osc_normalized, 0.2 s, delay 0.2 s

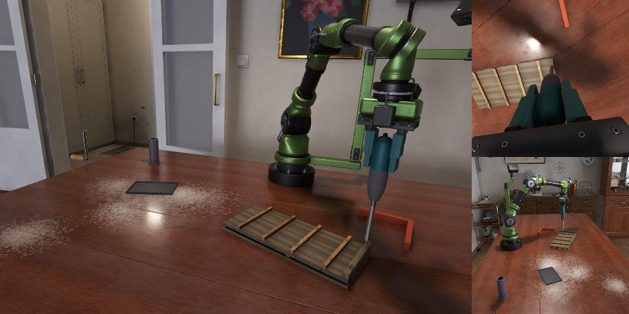R 428 221 215, -5 2 -100, 37 93 0, 35. Camera 1030 119 371, -91 -30 -27, -32 95 3

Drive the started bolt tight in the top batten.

[0.000, 0.000, -0.016, 0.000, 0.000, 0.000, 0.47]
